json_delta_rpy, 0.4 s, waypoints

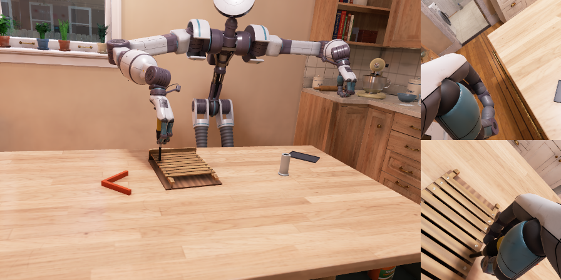R 742 -493 139, -15 -13 -98, 98 14 -17, 20, tips 21 39 152, 33 80 154, 9 81 154. L 598 481 305, 0 0 -100, -100 0 0, 0, tips 24 -50 133, 28 -64 135, 9 -54 88. Base. Camera 2050 -702 539, -91 30 -29, 29 96 8

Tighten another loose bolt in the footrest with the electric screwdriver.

{"right": {"position": {"x": -0.8, "y": -2.0, "z": 1.7}, "rotation": {"roll": 0.0, "pitch": -0.1, "yaw": 17.6}, "grip": 0.05, "thumb": {"thumb_x": 1.0, "thumb_y": 22.3, "thumb_z": -7.2}, "index": {"index_x": -0.7, "index_y": -9.2, "index_z": -2.9}, "middle": {"middle_x": 0.1, "middle_y": -12.5, "middle_z": -5.1}}, "left": {"position": {"x": -0.4, "y": 0.3, "z": 0.0}, "rotation": {"roll": 0.0, "pitch": -0.1, "yaw": 0.0}, "thumb": {"thumb_x": 0.1, "thumb_y": -0.9, "thumb_z": -0.4}, "index": {"index_x": 0.0, "index_y": 0.2, "index_z": -0.8}, "middle": {"middle_x": 0.0, "middle_y": 0.0, "middle_z": 0.2}}, "base": {"forward": 0.0, "left": 0.1, "turn_left": 0.0}}
